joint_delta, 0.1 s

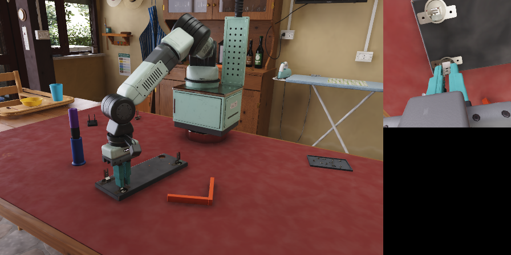R joints -25 72 -35 72 45 50 78, 589 30 811, -1 0 -100, -99 15 0, 12. Camera 1125 572 1240, -82 -47 -33, -51 86 2

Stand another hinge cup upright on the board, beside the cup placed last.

R500503501497501500501510
